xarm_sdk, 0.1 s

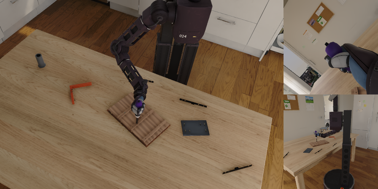R 492 -225 191, 83 55 10, 54 -84 10, 0, tips 31 55 85, 16 28 62, 4 27 61, -7 24 57, -19 27 49. Base. Camera 1175 -294 1208, -62 4 -79, 0 100 6
arm.set_servo_cartesian([492.1, -225.2, 191.0, 43.7, -81.8, 169.3])
arm.set_gripper_position(0)
arm.move_thumb(30.8, 54.8, 85.4)
arm.move_index(16.3, 27.9, 61.6)
arm.move_middle(4.5, 27.1, 61.4)
arm.move_ring(-7.1, 23.8, 57.0)
arm.move_little(-18.6, 27.1, 49.4)
base.move(0.0, 0.0, 0.0)

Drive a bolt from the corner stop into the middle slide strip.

arm.set_servo_cartesian([492.4, -224.6, 188.6, 43.0, -82.0, 170.2])
arm.move_thumb(28.8, 60.5, 82.0)
arm.move_index(18.0, 37.7, 43.1)
arm.move_middle(5.1, 38.0, 47.4)
arm.move_ring(-8.2, 35.8, 47.0)
arm.move_little(-18.1, 36.7, 42.0)
